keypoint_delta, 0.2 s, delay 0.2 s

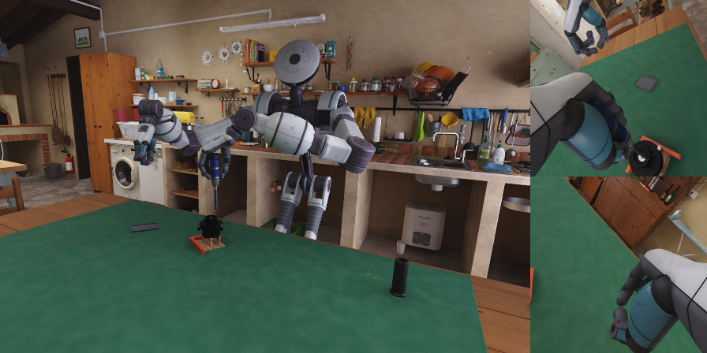R -474 225 1221, -1 100 0, -6 0 -100, 0, tips 24 46 134, 27 71 136, 8 54 93. L -188 247 1177, -2 100 0, 100 2 -6, 26, tips 21 -34 153, 33 -80 154, 9 -82 154. Base. Camera 531, 1 21 98, 100 -2 0

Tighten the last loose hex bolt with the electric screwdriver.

R500500500t500500500i500500500m500500500 L511499484484500509516501489t501473491i499512496m500515494 B500500500
